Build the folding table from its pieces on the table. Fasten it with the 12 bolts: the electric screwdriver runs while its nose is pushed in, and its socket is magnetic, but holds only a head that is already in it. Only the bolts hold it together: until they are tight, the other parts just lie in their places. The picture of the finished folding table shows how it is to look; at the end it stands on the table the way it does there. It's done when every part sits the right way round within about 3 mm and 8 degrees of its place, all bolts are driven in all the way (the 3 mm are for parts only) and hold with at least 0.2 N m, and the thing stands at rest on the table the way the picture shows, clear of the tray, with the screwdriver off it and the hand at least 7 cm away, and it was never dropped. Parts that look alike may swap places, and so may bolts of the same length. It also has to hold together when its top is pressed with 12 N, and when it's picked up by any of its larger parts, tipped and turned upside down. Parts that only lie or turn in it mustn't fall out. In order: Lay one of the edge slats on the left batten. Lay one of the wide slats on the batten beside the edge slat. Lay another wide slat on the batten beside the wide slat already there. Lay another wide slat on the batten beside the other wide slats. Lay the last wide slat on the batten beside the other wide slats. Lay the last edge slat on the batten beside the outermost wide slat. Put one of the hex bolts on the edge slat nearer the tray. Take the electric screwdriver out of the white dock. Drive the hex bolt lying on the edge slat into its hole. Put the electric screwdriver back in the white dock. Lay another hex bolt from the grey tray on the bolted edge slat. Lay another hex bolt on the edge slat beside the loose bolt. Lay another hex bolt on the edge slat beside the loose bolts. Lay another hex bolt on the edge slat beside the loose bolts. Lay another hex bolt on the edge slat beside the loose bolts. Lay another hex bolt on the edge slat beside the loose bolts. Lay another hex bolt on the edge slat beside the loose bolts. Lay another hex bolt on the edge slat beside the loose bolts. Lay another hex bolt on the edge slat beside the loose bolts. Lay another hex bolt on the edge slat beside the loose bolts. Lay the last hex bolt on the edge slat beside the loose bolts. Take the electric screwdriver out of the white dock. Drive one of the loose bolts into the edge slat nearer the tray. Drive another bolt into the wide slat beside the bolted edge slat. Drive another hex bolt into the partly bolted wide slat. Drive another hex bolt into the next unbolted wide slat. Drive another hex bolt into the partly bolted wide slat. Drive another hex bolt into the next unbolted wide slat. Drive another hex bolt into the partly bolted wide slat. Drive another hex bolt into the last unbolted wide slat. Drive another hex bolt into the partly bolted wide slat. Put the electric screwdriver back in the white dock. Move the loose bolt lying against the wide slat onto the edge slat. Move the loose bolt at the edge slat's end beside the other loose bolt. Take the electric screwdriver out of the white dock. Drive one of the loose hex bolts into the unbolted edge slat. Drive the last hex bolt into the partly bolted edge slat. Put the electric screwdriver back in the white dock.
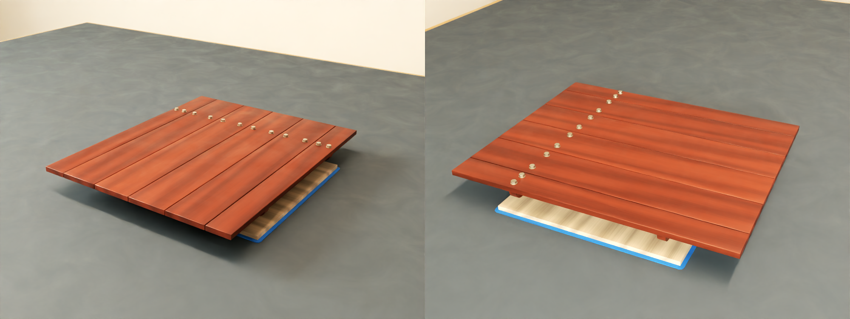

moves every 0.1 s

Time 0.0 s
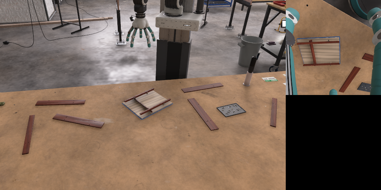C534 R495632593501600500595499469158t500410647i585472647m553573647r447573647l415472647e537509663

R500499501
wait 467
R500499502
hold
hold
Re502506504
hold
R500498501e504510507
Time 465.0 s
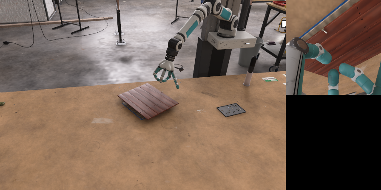C534 R527689561468591474429459444020t500481633i613463629m511515633r489515633l388464629e613590643

Rt500462516i483506512m526536517r474536517l517505512
Rt500441511i477508515m535548512r465548512l523507515
Rt500448501i480507511m531542501r469542501l520506511
Rt500468496i488504506m519526496r481526496l512504506
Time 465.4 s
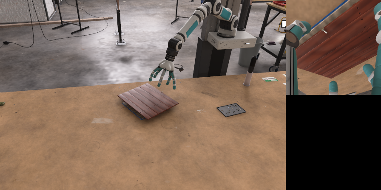C534 R527689561468591474429459444136t500423650i591471644m545561650r455561650l409470644e613590643

Rt500487497
hold
hold
hold
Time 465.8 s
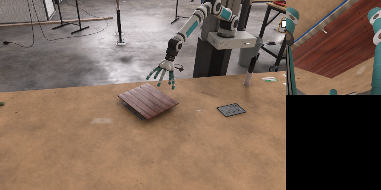C534 R527689561468591474429459444158t500410647i586472646m553573647r447573647l414472646e613590643

hold
R500499501
Re497495497
Re496491496
hold
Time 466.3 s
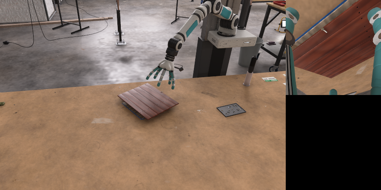C534 R527689561468591474429459444158t500410647i586472646m553573647r447573647l414472646e612588642

Re497493497
R502498501
Re498493498
hold
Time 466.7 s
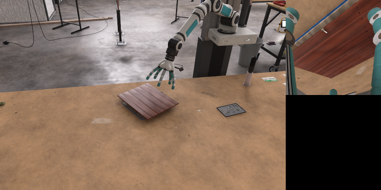C534 R528689561468591474429459444158t500410647i586472646m553573647r447573647l414472646e612585642

R500498501
hold
hold
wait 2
B500499500
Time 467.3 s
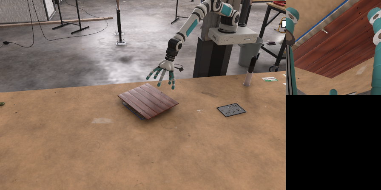C534 R527689561468591474429459444158t500410647i586472646m553573647r447573647l414472646e611585642

B498494500
B495487500
B492479499
B490471499
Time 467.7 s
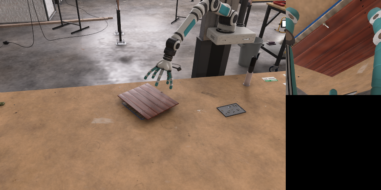C534 R522689562468591474429458444158t500410647i586472646m553573647r447573647l414472646e606585643

B488465499
B486460499
B485455498
B483450498
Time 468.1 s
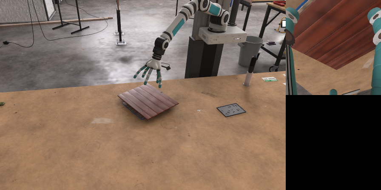C534 R504689566468591474428459444158t500410647i586472646m553573647r447573647l414472646e589585646

B482447499
B481446499
B481445498
B481445498
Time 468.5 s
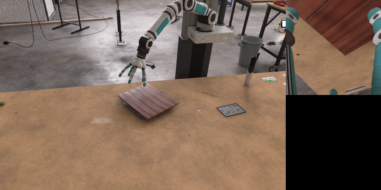C534 R479689571468591474428459444158t500410647i586472646m553573647r447573647l414472646e564585650

B482446498
B482449499
B483452499
B485457499
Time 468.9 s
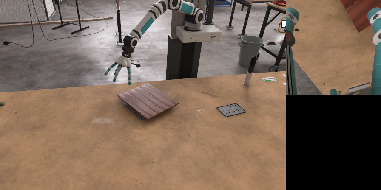C534 R456689575468591474428459445158t500410647i586472646m553573647r447573647l414472646e541585655

B487462498
B489468499
B491474499
B494481499
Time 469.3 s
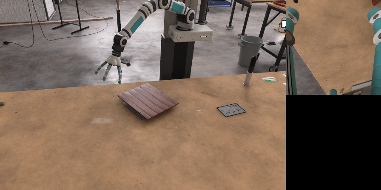C534 R441689579468591474428459445158t500410647i586472646m553573647r447573647l414472646e526585658

B496489500
hold
hold
hold
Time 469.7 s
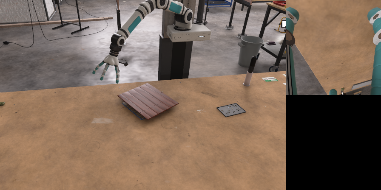C534 R438689579468591474428459445158t500410647i586472646m553573647r447573647l414472646e524584659

hold
hold
hold
hold
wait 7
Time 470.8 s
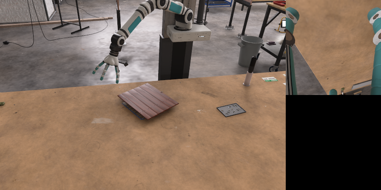C534 R438689579468591474428459445158t500410647i586472646m553573647r447573647l414472646e523585658

R501494501t500504500i496501500m498497500r502497500l504501500
R501485501t500505500i494502500m497496500r503496500l505502500
R500472500t500508500i493502500m496494500r505494500l507503500
R499459500t500509500m495493499r505493499
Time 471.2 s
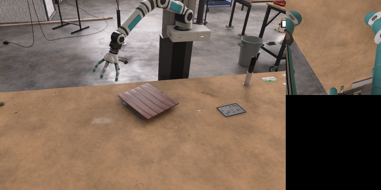C534 R438683579468591474428459445152t500416647i579474647m550568647r451568647l420474647e524582659

R499450500t500510500i494502500m494492499r506492499l506502500
R500446501t500508500i492502500m494492500r506492500l507502500
R506447501t500506500i491503500m494492500r506492500l509503500
R516451501t500505500i490503500m494492500r506492500l510503500
